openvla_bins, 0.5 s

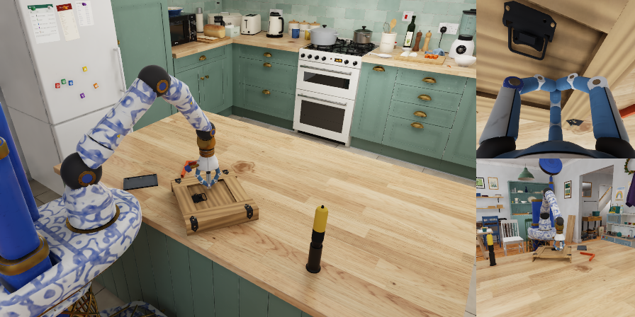R -121 113 1455, 0 87 49, -13 -48 87, 0, tips 0 -7 131, 7 4 132, -8 4 132. Base. Camera 868, 0 -87 -49

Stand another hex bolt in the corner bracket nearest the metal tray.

122 113 124 128 128 128 0 128 128 128 128 128 128 128 127 128 128 128 128
